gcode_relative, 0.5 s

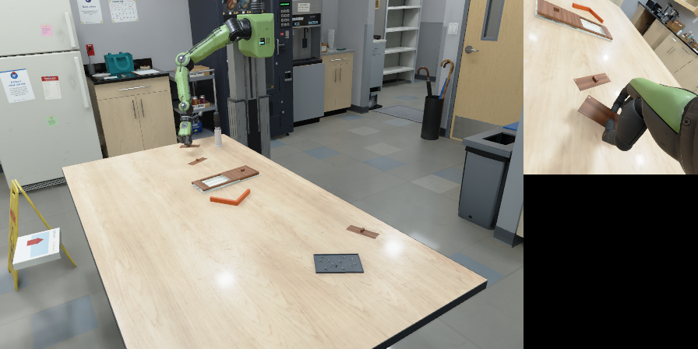R 185 -558 47, -1 5 -100, 80 -60 -4, 5, tips 17 33 106, 18 62 107, 7 45 63, -10 43 56. Base. Camera 2240 -1286 778, -79 46 -40, 52 86 -4

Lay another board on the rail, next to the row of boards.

G91 G1 X63.7 Y-13.2 Z1.9 A-4.0 B-2.3 C-17.0 S0.0
